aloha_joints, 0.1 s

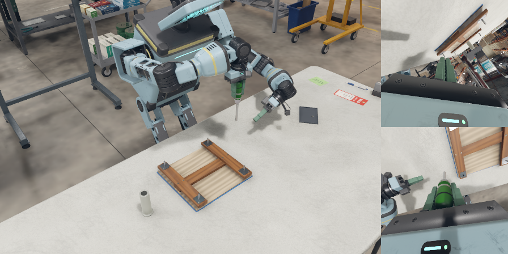R joints 125 9 -81 83 -81 102 -97, 487 8 320, 0 0 -100, -12 -99 0, 31. L joints 61 40 -39 91 107 -76 55, 487 142 118, -12 -86 -50, 53 -48 69, 2. Torso joints 425. Base. Camera 1406 -919 1122, -65 47 -60, 61 79 -4
[1.061, 0.703, -0.679, 1.596, 1.871, -1.319, 0.967, 0.01, 2.178, 0.159, -1.411, 1.456, -1.418, 1.777, -1.693, 0.29, 0.425, 0.000, 0.000, 0.000]

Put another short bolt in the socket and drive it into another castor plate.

[1.050, 0.636, -0.709, 1.590, 1.933, -1.234, 1.335, 0.00, 2.168, 0.126, -1.416, 1.455, -1.425, 1.761, -1.664, 0.00, 0.425, 0.000, 0.000, 0.000]
